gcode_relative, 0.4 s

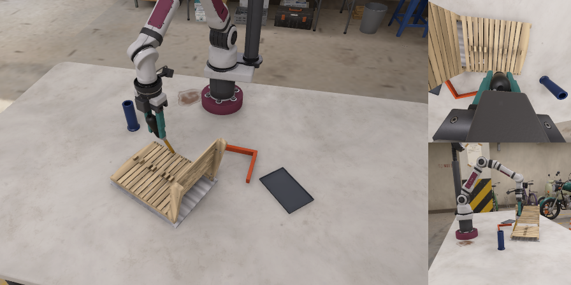R 400 -114 175, 0 -1 -100, -39 -92 1, 31. Camera 993 191 765, -69 -16 -70, -22 98 -1

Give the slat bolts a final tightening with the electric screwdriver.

G91 G1 X4.1 Y-1.5 Z5.4 A1.0 B2.7 C0.0 S0.5
